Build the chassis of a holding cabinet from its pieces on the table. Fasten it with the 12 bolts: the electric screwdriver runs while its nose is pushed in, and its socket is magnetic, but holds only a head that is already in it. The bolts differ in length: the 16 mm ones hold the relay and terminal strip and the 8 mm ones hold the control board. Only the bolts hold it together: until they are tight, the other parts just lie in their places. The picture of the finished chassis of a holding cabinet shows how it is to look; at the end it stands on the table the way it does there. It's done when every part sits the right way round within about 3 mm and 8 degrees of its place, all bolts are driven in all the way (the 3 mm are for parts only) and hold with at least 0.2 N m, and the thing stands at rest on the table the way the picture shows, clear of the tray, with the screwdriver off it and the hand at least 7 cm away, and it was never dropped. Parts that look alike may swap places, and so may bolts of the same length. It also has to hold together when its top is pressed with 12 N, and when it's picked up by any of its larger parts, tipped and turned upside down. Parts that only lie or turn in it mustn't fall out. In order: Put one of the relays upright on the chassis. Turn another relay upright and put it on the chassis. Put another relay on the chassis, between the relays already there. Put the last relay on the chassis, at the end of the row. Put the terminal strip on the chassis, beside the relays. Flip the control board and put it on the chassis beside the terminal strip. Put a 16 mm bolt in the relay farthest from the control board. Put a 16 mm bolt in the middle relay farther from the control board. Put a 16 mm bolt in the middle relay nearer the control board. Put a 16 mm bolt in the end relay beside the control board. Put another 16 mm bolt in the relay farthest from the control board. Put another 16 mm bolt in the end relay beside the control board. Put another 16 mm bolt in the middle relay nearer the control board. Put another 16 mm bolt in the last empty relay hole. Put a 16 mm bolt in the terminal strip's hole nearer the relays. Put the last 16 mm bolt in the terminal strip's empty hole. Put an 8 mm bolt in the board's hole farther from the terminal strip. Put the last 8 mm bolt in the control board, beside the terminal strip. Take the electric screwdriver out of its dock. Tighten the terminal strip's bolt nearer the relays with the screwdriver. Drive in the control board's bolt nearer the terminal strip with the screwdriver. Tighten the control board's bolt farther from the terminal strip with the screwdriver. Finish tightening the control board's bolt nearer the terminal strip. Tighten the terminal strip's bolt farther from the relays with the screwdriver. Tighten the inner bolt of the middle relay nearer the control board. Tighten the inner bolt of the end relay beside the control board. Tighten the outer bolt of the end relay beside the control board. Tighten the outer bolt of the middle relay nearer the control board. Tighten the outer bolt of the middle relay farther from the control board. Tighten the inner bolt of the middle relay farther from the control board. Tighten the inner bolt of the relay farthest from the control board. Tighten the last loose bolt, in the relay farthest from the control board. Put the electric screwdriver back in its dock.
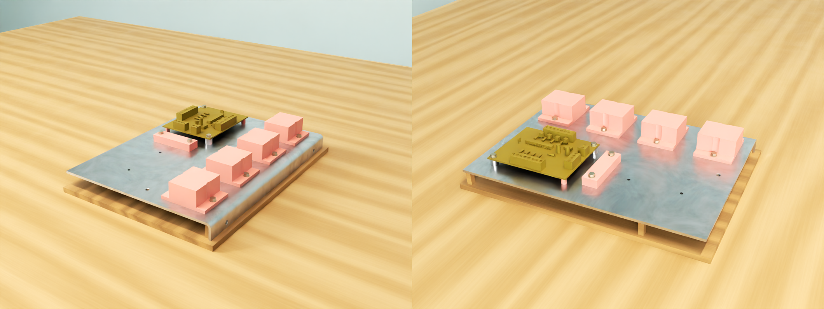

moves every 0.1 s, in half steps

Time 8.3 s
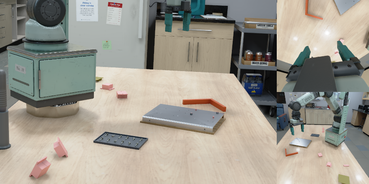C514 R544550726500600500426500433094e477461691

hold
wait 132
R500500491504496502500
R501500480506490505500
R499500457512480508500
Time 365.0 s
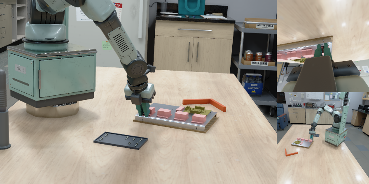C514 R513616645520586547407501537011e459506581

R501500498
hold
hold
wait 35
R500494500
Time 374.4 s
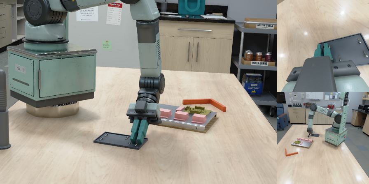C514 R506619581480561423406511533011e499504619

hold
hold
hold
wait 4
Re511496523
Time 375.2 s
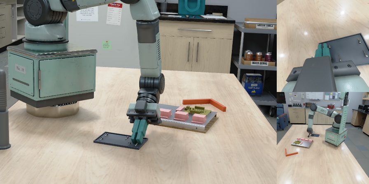C514 R506619581480561423406511533006e499504619

hold
hold
hold
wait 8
R500496500
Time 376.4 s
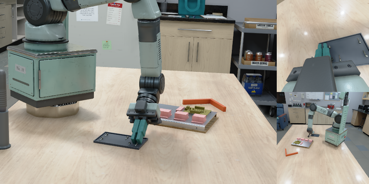C514 R506619581480561423406511533006e501504622

R502486501
R507474504505498494500
R517462511519496480500
R529460519531492469500
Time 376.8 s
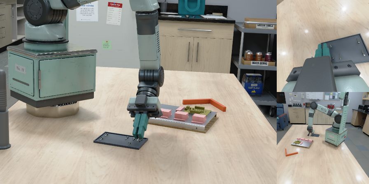C514 R508614583486567427407516533006e497495621

R538464526542490461500
R545472531548490457500
R548480538551488456500
R553488542555488458500e413472427
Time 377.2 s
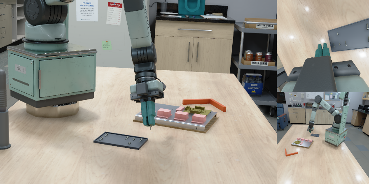C514 R517608589515587453412533534006e481480612

R555494546557486462500
R561496548560484465500
R567498554563484469500
R573500559561482477500
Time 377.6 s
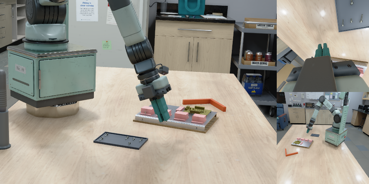C514 R528606598539592490417539540006e466482596

R579500566557480488500
R580500572552480499500
R576500572540482513500
R568502570529484523500
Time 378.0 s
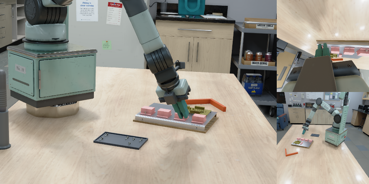C514 R547606615540584536412523541006e481488605

R552506562516490526500
R538512546509494522500
R527518531504496518500
R515522519502500510500
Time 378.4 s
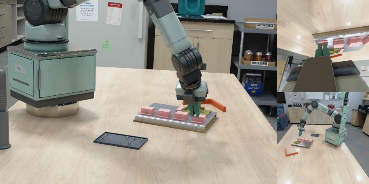C514 R556609625522586546407504537006e495495618

R506522510
R502520501502500501500
R500514500
R501508498
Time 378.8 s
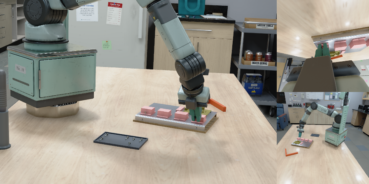C514 R557613626520586547407502537006e497499619

hold
R500500500
hold
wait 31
R500502500
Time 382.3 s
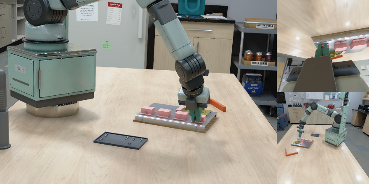C514 R557613626521586547407502537006e497499618

R500504500
R500504500
R500504500
R500506500
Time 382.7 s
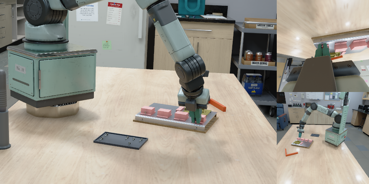C514 R557614626521586547407502537006e497500618

R500506500
hold
hold
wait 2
Re496500494
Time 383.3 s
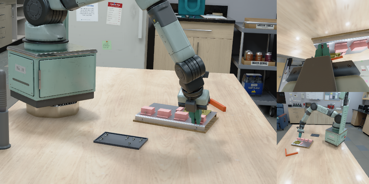C514 R557615626521586547407502537006e498501618

hold
hold
hold
hold
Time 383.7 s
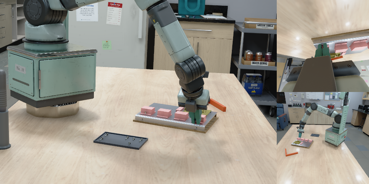C514 R557615626521586547407502537006e497501617

hold
hold
hold
R500502500
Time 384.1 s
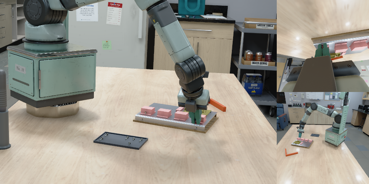C514 R557615626521586547407502537006e497501617

R500504500
R500506500
R500506500
R500506500
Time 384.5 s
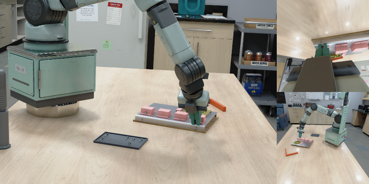C514 R557616626521586547407502537006e497502617

hold
R500502500500500500514
R500502500500500500505
hold
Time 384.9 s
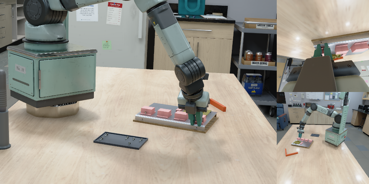C514 R557617626521586547407502537011e497502617

hold
R500500500
hold
hold
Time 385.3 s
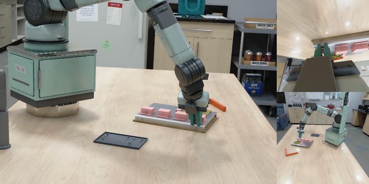C514 R557617626521586547407502537011e497502617

hold
hold
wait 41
R500498500
R500488500
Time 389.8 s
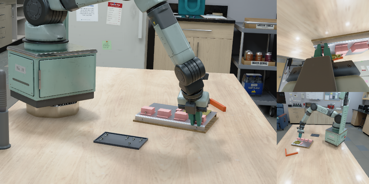C514 R557616626521586547407502537011e497502617

R498476499497500501500
R483462489491498504500
R466452478484496510500
R439456465472494515500
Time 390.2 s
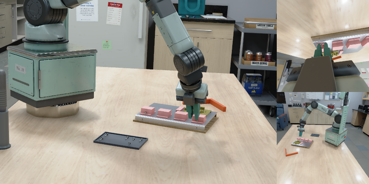C514 R553609624517590541407501536011e496493621

R415468455461492521500
R402484451453492523500
R398498453452492525500
R396500457450492524500
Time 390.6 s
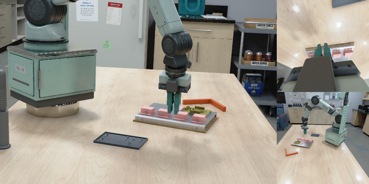C514 R533605614500599511405496531011e495480636

R396500461450494524500
R397500464450494524500
R394502467447494525500
R395502468446496522500
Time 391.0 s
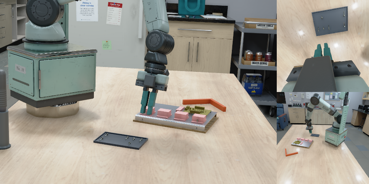C514 R510605607483595474405491529011e500480660

R392502470445496520500
R400508477448498519500
R411518482453498517500
R432528484462498512500
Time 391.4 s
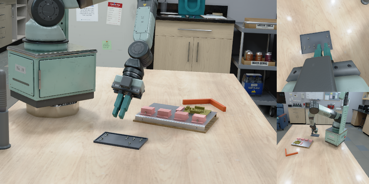C514 R488607602471576441406488531011e505501689

R454534488473498509500
R478532495487500504500
R493526501
R499514502
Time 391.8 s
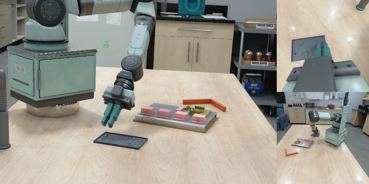C514 R482614600469566432406489533011e506517698

hold
hold
hold
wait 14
R501504498
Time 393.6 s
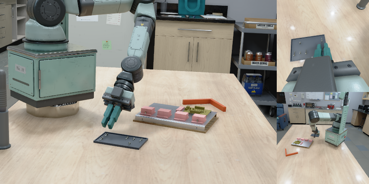C514 R482614600469567432406489532011e506518698

R501514498500498500500
R503522499
R501522498
R500518500
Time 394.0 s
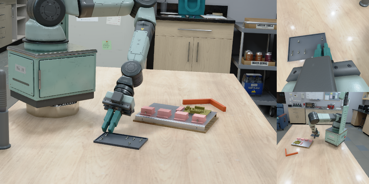C514 R482618600469567432406489532011e506521697

R500512500
R500506500
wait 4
R500500500500500500489
hold
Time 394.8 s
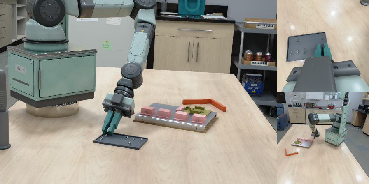C514 R482620600469566432406489532011e506523697

hold
hold
hold
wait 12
R500494500
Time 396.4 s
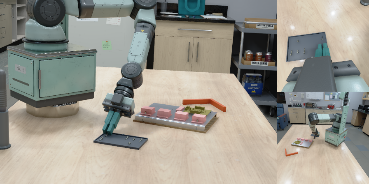C514 R482619600469566432406489532006e506523697

R502484501
R513468506506500496500
R533454514520502492500
R555454523537504485500
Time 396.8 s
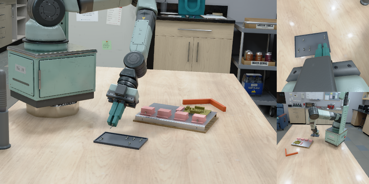C514 R487612602472575440406490531006e506510693

R577464534551504479500
R594476540558506473500e466354340
R603486545564506471500
R603496549565506472500
